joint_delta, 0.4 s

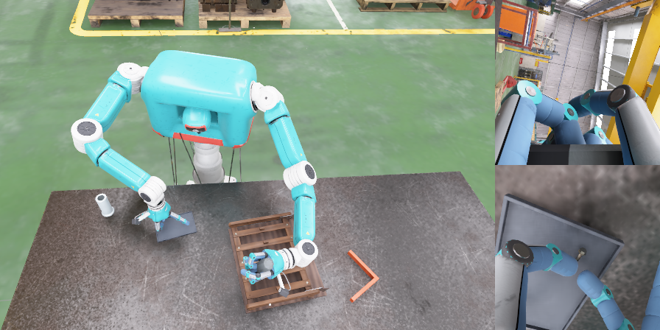R joints 87 26 -90 81 90 -72 -114, 475 -44 17, 0 0 -100, -99 -13 0, 5, tips 0 -9 111, 94 0 110, 0 10 111, -96 0 108. L joints 51 40 -19 44 -31 61 -33, 685 298 216, 53 -83 18, 70 55 45, 0, tips 0 -1 113, 5 0 76, 0 -10 75, -8 0 75. Torso joints 369. Base. Camera 1047 340 1105, -65 -8 -76, -18 98 4

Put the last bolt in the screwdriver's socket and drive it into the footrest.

R485493494487488511494500t500500500i502500498m500500500r500500500 L500503497504498497504501t503500500i516497442m505488443r487495442 B500500500
